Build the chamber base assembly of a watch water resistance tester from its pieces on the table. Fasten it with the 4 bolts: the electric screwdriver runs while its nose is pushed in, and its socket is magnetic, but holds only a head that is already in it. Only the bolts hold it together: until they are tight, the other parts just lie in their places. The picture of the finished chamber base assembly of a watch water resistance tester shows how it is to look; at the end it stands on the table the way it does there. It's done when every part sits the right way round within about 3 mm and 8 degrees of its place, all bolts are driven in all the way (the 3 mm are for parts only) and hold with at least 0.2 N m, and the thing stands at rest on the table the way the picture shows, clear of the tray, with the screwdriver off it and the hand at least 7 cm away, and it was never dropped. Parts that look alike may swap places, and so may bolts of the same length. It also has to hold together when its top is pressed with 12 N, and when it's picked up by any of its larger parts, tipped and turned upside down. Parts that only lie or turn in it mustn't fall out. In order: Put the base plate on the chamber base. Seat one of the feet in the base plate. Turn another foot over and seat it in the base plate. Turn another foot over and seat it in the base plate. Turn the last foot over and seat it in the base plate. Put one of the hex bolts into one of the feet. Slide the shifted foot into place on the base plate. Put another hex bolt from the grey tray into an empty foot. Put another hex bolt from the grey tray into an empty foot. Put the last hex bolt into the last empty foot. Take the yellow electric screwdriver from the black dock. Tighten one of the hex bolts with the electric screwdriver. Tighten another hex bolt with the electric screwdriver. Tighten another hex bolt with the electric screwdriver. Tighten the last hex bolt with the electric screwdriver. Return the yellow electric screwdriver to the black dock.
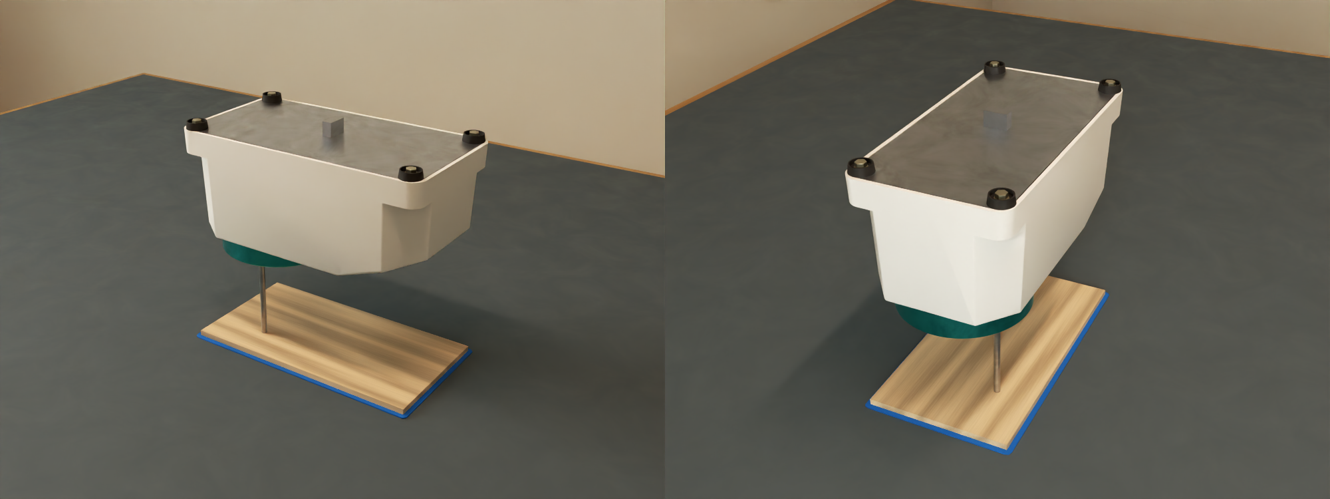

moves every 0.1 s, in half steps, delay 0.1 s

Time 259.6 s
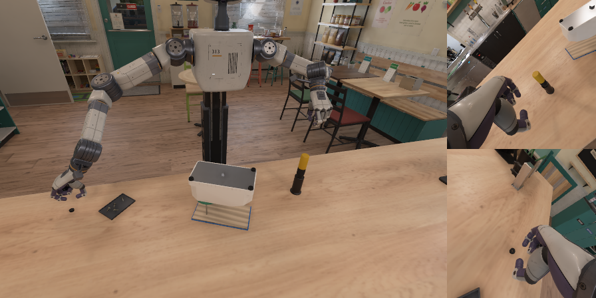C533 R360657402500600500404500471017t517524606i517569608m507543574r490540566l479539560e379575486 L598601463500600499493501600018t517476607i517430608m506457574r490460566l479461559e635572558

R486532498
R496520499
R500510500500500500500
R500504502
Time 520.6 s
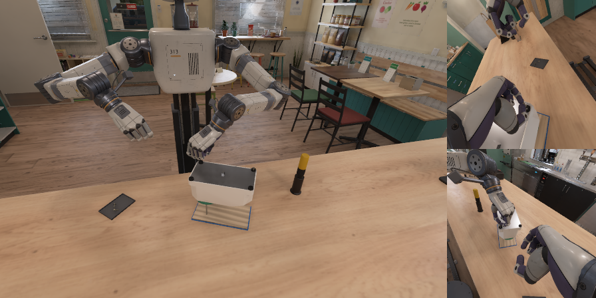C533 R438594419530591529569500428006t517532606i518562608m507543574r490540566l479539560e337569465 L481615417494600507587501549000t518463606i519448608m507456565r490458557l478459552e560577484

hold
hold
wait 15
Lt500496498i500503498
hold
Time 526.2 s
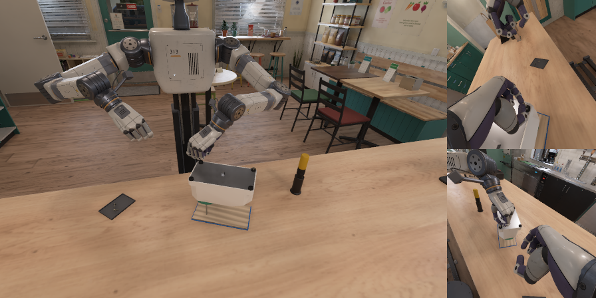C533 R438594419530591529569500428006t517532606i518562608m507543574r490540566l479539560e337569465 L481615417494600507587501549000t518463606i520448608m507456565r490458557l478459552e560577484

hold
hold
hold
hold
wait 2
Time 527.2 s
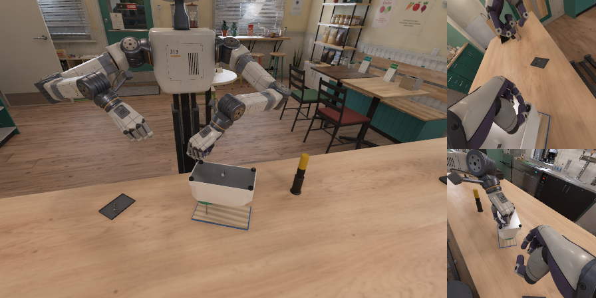C533 R438594419530591529569500428006t517532606i518562608m507543574r490540566l479539560e337569465 L482615416495600505587501549000t518463606i520448608m507456565r490458557l478459552e560578484

L502506500493500495500
hold
hold
hold
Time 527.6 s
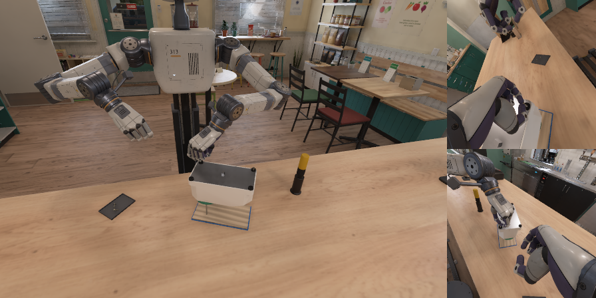C533 R438594419530591529569500428006t517532606i518562608m507543574r490540566l479539560e337569465 L482617416499600501587501549000t518463606i520448608m507456565r490458557l478459552e561578485

Li500503498
hold
hold
hold
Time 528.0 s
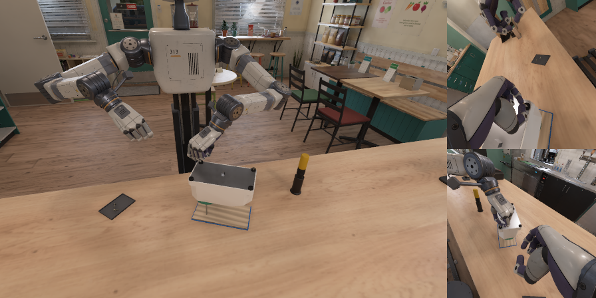C533 R438594419530591529569500428006t517532606i518562608m507543574r490540566l479539560e337569465 L482617416499600501587501549000t518463606i519448608m507456565r490458557l478459552e561578485

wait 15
L502500500
L502502500
hold
hold
hold
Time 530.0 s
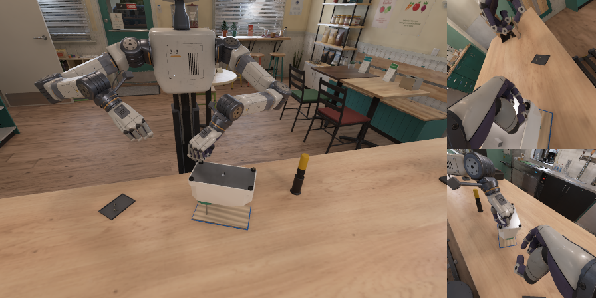C533 R438594419530591529569500428006t517532606i518562608m507543574r490540566l479539560e337569465 L482617416499600501587501549000t518463606i519448608m507456565r490458557l478459552e561578485

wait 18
Li501504498
Lt501497499
hold
hold
hold
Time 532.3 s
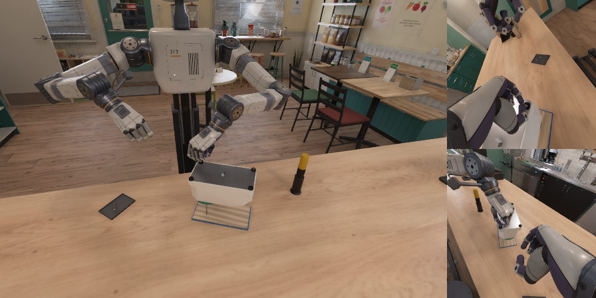C533 R438594419530591529569500428006t517532606i518562608m507543574r490540566l479539560e337569465 L482617416499600501587501549000t518463606i520449608m507456565r490458557l478459552e561578485

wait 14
R500502500 L500502500
R500506500 L500506500
R500506500 L500508500
hold
L500500500
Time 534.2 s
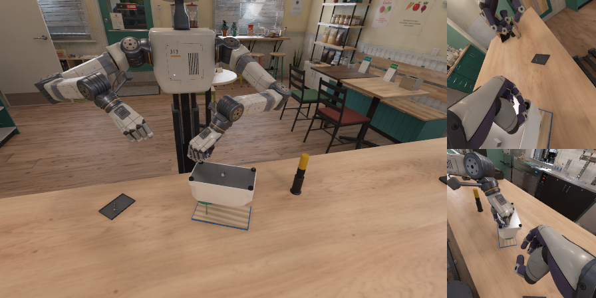C533 R438595419530591529569500428006t517532606i518562608m507543574r490540566l479539560e337569466 L482618416499600501587501549000t518463606i520449608m507456565r490458557l478459552e560578485

hold
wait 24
L498500500
L496500501
L496500501
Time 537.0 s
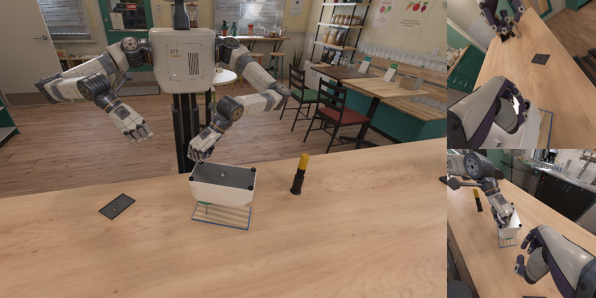C533 R438595419530591529569500428006t517532606i518562608m507543574r490540566l479539560e337569466 L482618416499600501587501549000t518463606i520449608m507456565r490458557l478459552e560578485

L496500501
hold
L498500500t500496498
Lt499496499i500502499
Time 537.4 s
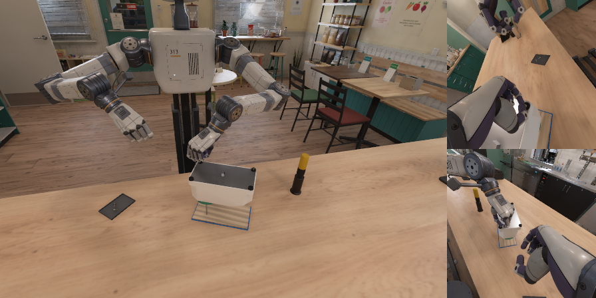C533 R438595419530591529569500428006t517532606i518562608m507543574r490540566l479539560e337569466 L482618416499600501587501549000t518461606i520451607m507456565r490458557l479459552e560578485

hold
Li500503499
hold
Lt501497498
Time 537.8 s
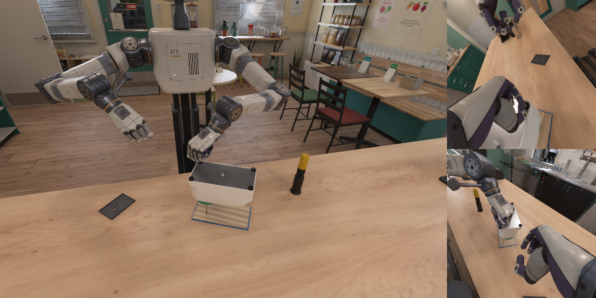C533 R438595419530591529569500428006t517532606i518562608m507543575r490540566l479539560e337569466 L481618416499600501587501549000t517460606i520451607m507456565r490458557l479459552e560578485

Lt501496498
Li501503498
hold
hold
